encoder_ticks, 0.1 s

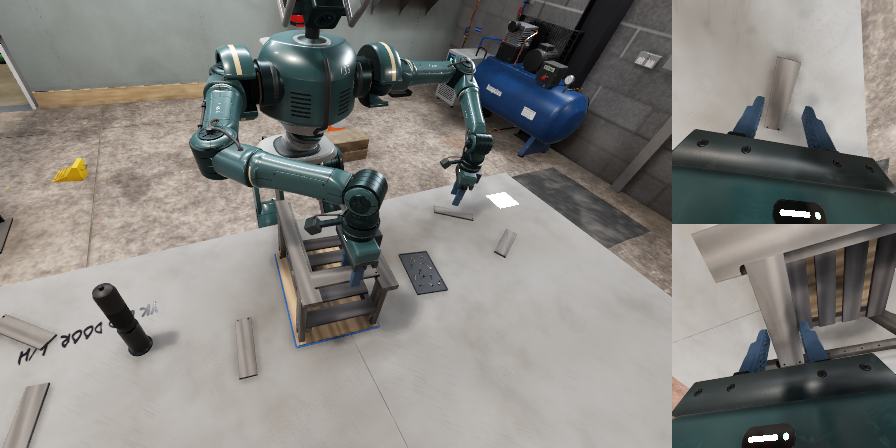R joints 88 19 -82 64 -95 95 -38, 575 -110 209, 0 1 -100, -99 12 0, 42. L joints 65 93 -89 113 -99 68 -103, 317 452 73, 0 1 -100, -81 58 0, 53. Torso joints 384. Base. Camera 918 -358 735, -63 36 -69, 41 91 10
3047,2264,1113,2781,973,3126,1618,42,2790,3103,1038,3338,926,2822,873,53,384,0,0,2048

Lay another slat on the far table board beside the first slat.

3047,2264,1113,2781,973,3126,1618,42,2778,3092,1030,3327,918,2805,875,52,384,0,0,2048
